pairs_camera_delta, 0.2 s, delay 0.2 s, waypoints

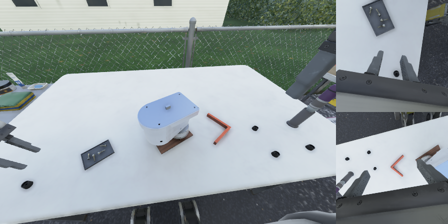R 283 -42 199, 0 71 71, -99 8 -9, 110. L -425 137 338, 41 64 65, 2 71 -71, 40. Base. Head -7 45. Camera 463, 0 -71 -71

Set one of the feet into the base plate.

R: position x=+0 y=+0 z=+0 rotation rx=-0.1 ry=-0.1 rz=-0.4 | L: position x=-73 y=+49 z=+7 rotation rx=+0.0 ry=+6.8 rz=+1.1 grip=+3 | base forward=+0 left=+0 turn_left=+0.0 | head pan=+0.1 tilt=+0.1
